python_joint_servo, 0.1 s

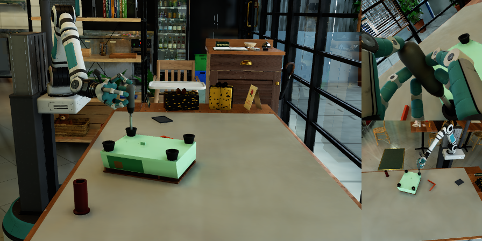R joints 63 24 116 138 56 20, 494 -540 251, 87 -49 -3, -7 -7 -100, 54, tips 0 -51 145, 20 -6 146, 17 21 144, -23 14 143, -20 -9 145. Torso joints 534. Base. Camera 712 -2054 573, -1 96 -27, 100 1 2
arm.servo_j([1.096, 0.427, 2.023, 2.415, 0.978, 0.345])
arm.gripper.move(0.054)
arm.move_thumb(0.000, -0.051, 0.145)
arm.move_index(0.020, -0.006, 0.146)
arm.move_middle(0.017, 0.021, 0.144)
arm.move_ring(-0.023, 0.014, 0.143)
arm.move_little(-0.020, -0.009, 0.145)
torso.move(0.534)
base.move(0.000, 0.000, 0.000)

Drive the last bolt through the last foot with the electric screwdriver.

arm.servo_j([1.092, 0.437, 2.004, 2.414, 0.966, 0.350])
arm.gripper.move(0.039)
arm.move_thumb(-0.001, -0.026, 0.138)
arm.move_index(-0.023, -0.009, 0.111)
arm.move_middle(-0.018, 0.006, 0.120)
arm.move_ring(0.017, 0.010, 0.124)
arm.move_little(0.023, -0.004, 0.109)
